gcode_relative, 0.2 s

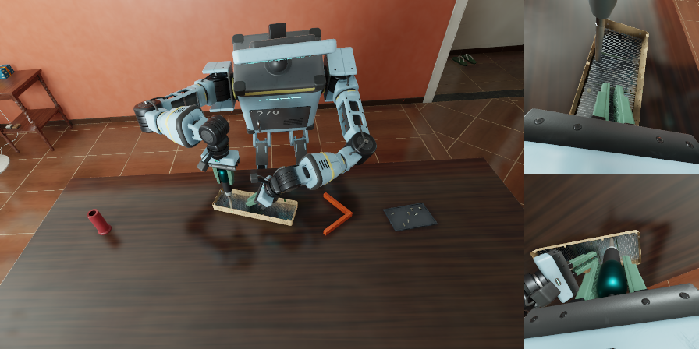R 514 -205 169, 1 0 -100, -27 -96 0, 34. L 501 -134 35, -19 -68 -71, -96 27 0, 8. Base. Camera 1240 -22 887, -72 -5 -69, 0 100 -8

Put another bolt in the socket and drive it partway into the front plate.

T1 G91 G1 X-0.1 Y0.1 Z-2.5 A0.0 B0.0 C0.0 S19.7
T2 G91 G1 X0.0 Y0.0 Z0.0 A0.0 B0.0 C0.0 S9.2
